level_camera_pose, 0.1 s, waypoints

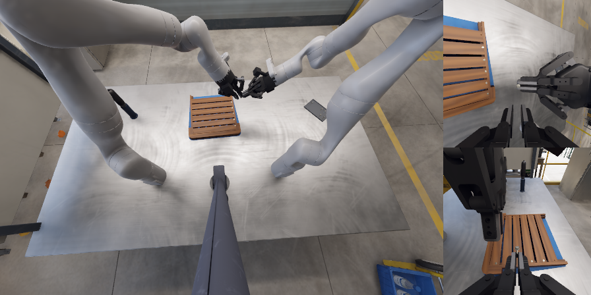R 124 583 514, -77 64 -5, -6 0 100, 2. L 73 548 478, 53 84 3, 84 -54 6, 12. Camera 800, 0 93 36, 100 0 0
R531646379423564495494500600002 L518637369553584503584446506012

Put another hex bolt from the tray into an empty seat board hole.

R531646379423564496495500600001 L520640376553584503584446506011
